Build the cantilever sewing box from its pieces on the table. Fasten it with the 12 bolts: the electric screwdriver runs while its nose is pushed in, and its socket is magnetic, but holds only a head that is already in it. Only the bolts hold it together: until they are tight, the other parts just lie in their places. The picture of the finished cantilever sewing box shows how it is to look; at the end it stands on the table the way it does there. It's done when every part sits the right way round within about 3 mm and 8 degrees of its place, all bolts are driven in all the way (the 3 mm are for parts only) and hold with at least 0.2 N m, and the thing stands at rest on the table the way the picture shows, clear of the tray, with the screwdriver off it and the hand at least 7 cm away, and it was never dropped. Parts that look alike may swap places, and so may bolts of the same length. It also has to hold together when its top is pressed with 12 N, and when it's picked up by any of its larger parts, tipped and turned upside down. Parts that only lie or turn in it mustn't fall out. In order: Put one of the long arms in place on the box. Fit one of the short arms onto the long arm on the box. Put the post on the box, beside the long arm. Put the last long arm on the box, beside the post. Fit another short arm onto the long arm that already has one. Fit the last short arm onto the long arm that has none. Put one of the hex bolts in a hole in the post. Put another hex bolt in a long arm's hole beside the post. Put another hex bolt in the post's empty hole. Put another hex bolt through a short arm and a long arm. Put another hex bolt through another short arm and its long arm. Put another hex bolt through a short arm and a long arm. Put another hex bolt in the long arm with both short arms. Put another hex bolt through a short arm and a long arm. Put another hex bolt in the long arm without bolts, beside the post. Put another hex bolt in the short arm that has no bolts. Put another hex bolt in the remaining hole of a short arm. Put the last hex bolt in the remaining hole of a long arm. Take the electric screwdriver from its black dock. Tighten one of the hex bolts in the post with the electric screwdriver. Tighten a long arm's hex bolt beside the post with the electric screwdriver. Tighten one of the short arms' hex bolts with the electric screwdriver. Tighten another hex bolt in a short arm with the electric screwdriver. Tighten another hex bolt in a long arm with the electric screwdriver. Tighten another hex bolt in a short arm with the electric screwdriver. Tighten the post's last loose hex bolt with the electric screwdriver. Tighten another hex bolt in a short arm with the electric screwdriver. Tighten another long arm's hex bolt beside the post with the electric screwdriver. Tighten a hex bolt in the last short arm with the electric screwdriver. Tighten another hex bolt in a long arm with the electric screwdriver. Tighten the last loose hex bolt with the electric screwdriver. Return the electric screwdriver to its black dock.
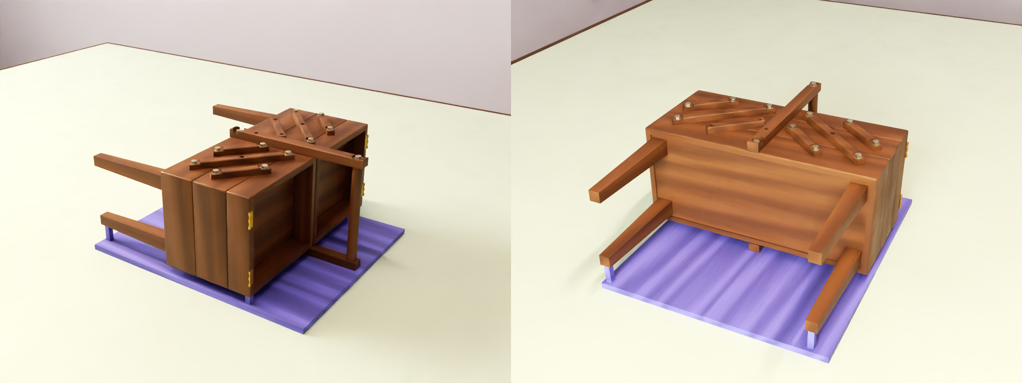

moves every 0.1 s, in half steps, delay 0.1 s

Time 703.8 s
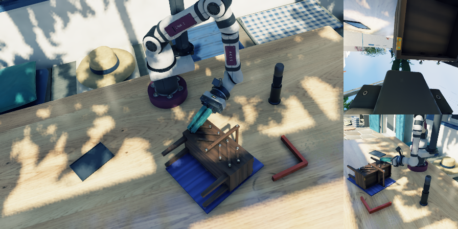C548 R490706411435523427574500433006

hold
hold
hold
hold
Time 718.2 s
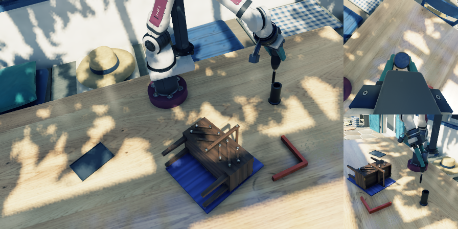C548 R568678460539584537569500428032

R436482415500514502500
R434484418498514502500
R432486418498516502500
R430490418500516502500
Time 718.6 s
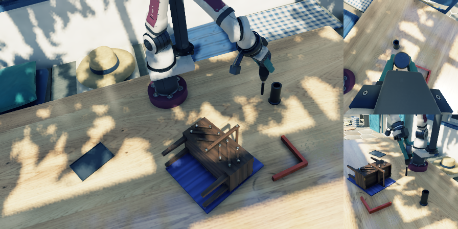C548 R553673440543584532560500420032

R430490418500516500500
R428494418500514500500
R429498420498514502500
R444508437498512502500
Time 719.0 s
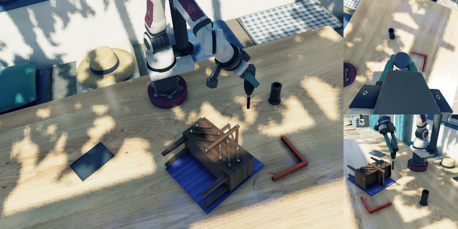C548 R540671425546584529552501414032

R464518457498508502500
R482524478500504500500
R493522493500502500500
R498512498
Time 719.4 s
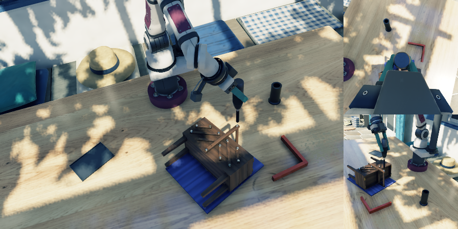C548 R531675415547584525546500411032

R500504500
hold
hold
hold
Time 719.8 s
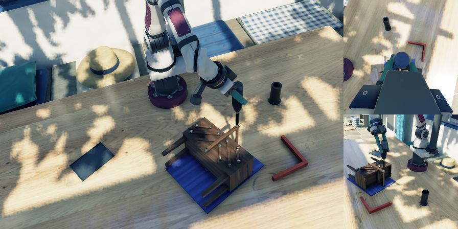C548 R531676415547584525546501411032

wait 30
R502504500
R502506500
R500506500
R500506500
R498512500
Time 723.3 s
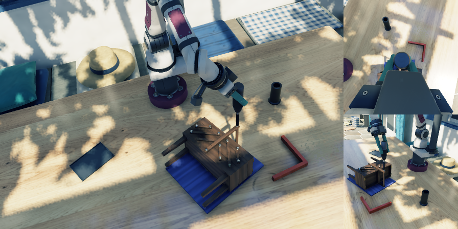C548 R532678415547584525546501411032

R498514500
R498512500
hold
hold
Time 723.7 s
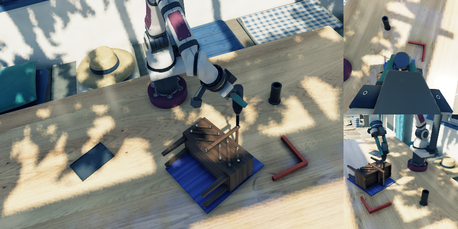C548 R532679415548584525546500411032

hold
hold
hold
hold
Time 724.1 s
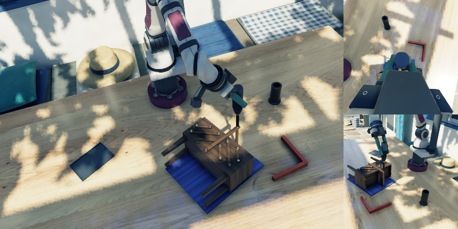C548 R531679415548584525546500411032

hold
hold
hold
hold
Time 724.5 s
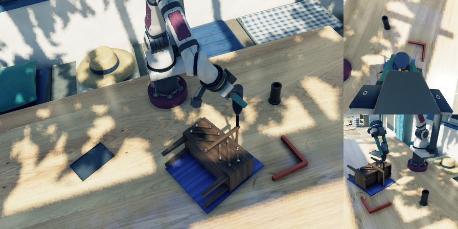C548 R531679415548584525546500411032

hold
hold
hold
hold
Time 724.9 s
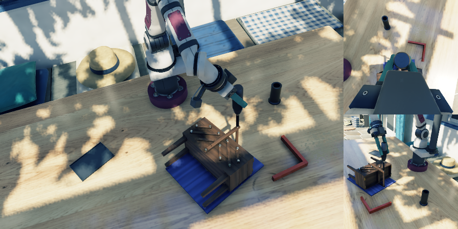C548 R531679415548584525546500411032

hold
hold
hold
R498506502
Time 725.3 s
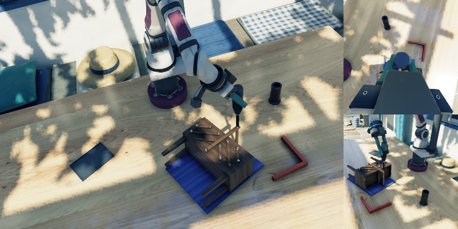C548 R531679415548584525546500411032

R498506504
hold
hold
hold
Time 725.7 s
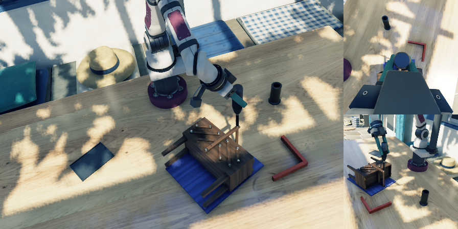C548 R531679415548584524546500411032

hold
hold
hold
R498508502
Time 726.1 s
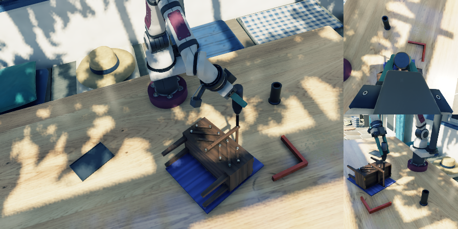C548 R531679415548584524546500411032

hold
hold
hold
hold
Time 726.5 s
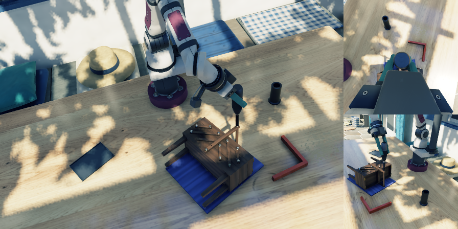C548 R531679415548584525546500411032

hold
R500508502
hold
hold
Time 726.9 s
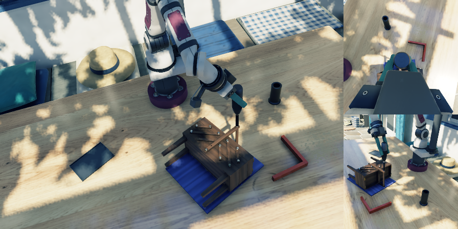C548 R531680415548584525546500411032

R500506500
hold
hold
hold
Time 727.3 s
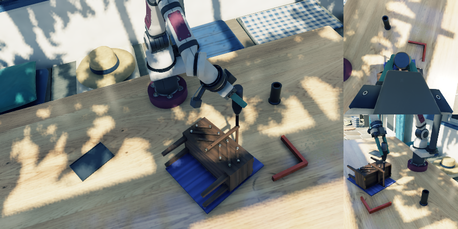C548 R531680415548584525546500411032

hold
R500508502
hold
hold
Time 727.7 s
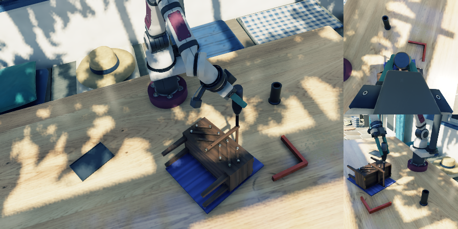C548 R531680415548584525546500411032

R500508500
hold
hold
hold
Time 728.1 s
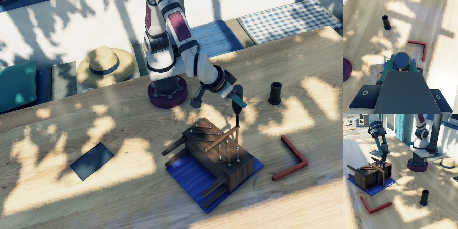C548 R531680415548584525546500411032

hold
hold
hold
hold
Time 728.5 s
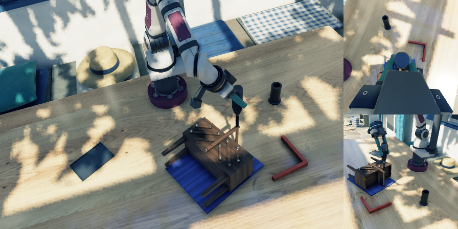C548 R531680415548584525546500411032

hold
hold
hold
R500508502
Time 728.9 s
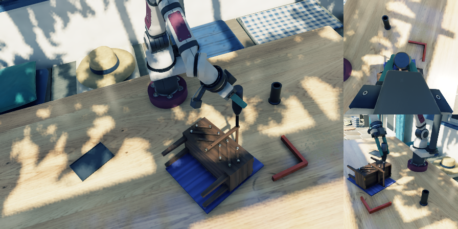C548 R531680415548584525546500411032

hold
hold
hold
hold
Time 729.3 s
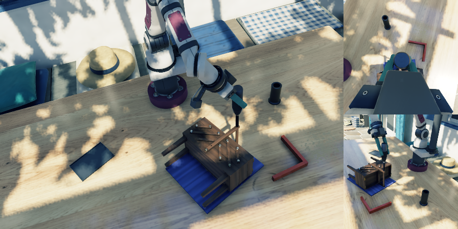C548 R531680415548584525546500411032

R500508500
hold
hold
hold
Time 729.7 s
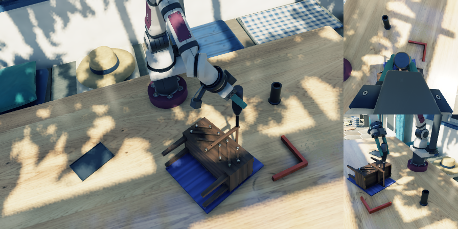C548 R531680415548584525546500411032

R500508502
hold
hold
hold
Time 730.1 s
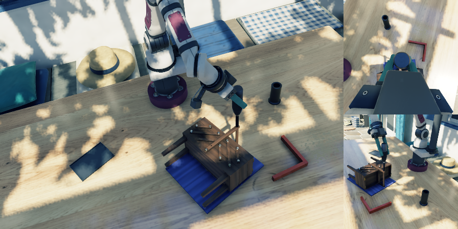C548 R531681415548584525546500411032

hold
hold
hold
R500504502500496502500
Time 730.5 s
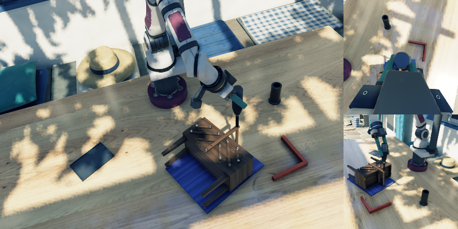C548 R531681415548584525546500411032

R500500502500494502500
R500498502500494500500
R500496502
R500492500
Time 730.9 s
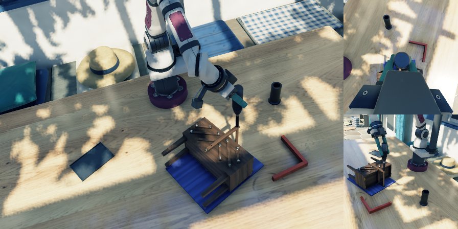C548 R531680415546585526549500413032

R498488500
hold
R500494500
hold
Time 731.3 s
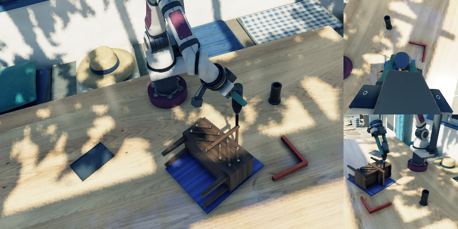C548 R531678415546585526549500413032

hold
R500500500
hold
hold
hold
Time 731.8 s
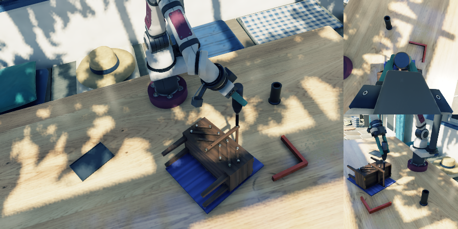C548 R531678415546585526549500413032

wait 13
R500500500
R500504500
R500506498
R500504498
R498506498
R500514500
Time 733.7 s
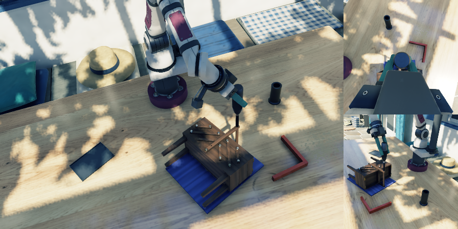C548 R531679415547584526549500413032

R500514500
hold
hold
hold
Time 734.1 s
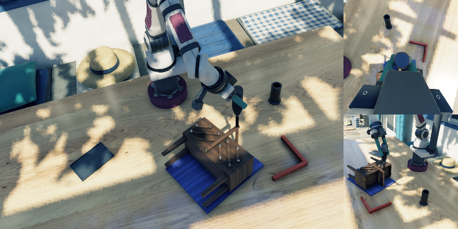C548 R531681415547584527549500413032

hold
hold
hold
hold
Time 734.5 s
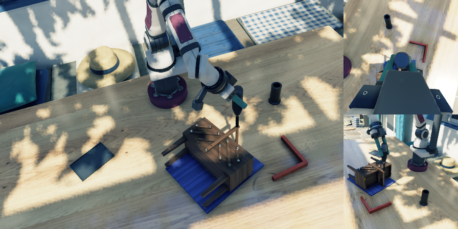C548 R531681415546584527549500413032

hold
hold
hold
hold
hold
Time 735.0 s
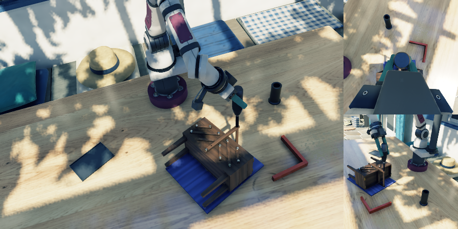C548 R531681415547584527549500413032

hold
hold
hold
hold
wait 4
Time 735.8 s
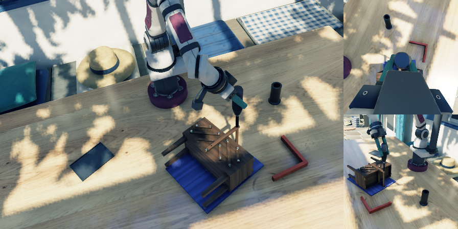C548 R531681415547584527549500413032

hold
hold
hold
hold
hold
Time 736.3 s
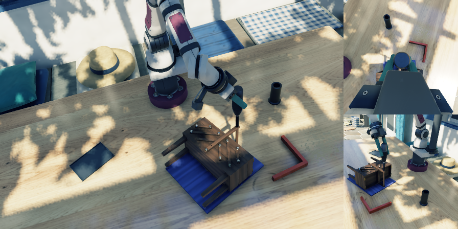C548 R531681415547584527549500413032

hold
R500506500500498500500
R500502500500494500500
R500498500500494500500
R498494500
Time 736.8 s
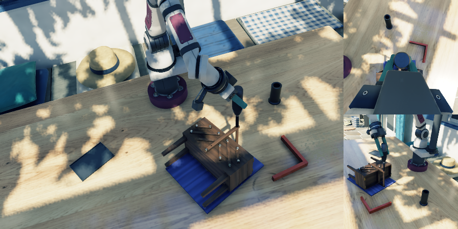C548 R531681415546584528551501414032

R498492500
R500490500
R500488500
R500492500
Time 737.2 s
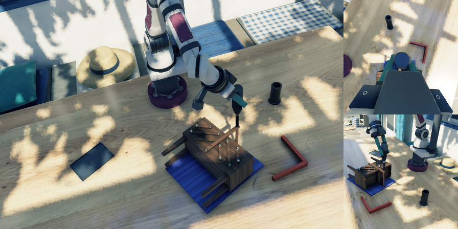C548 R531679415546584528552500414032

hold
hold
hold
hold
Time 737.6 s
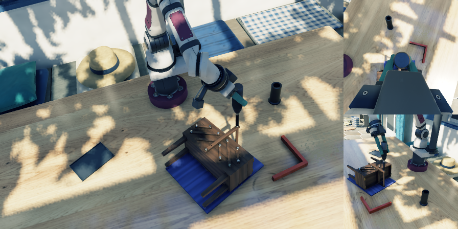C548 R531678415546584528552500414032

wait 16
R500500500
R500504500
R500506500
R500506500
R500508500
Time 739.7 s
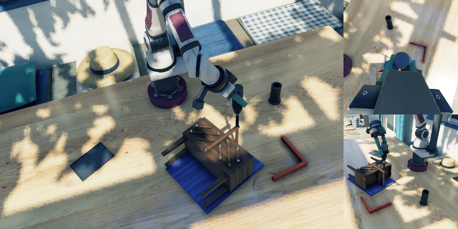C548 R531679415546584528552501414032

R500514500
R500512500
hold
hold
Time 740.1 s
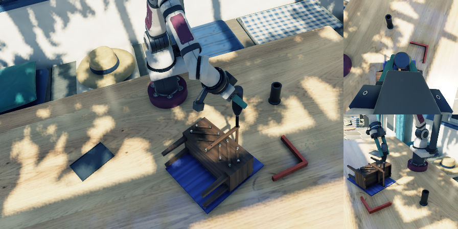C548 R531681415545584529553501415032

hold
hold
hold
hold
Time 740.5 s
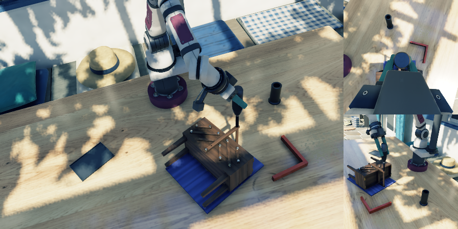C548 R531681415546584528552501414032

hold
hold
hold
hold
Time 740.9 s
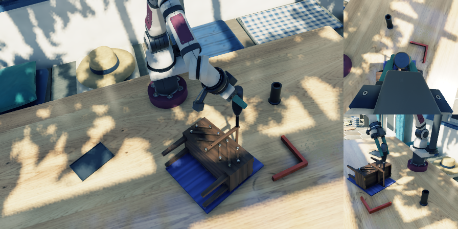C548 R531681415546584528552501414032

hold
hold
hold
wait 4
R500504500500498500500
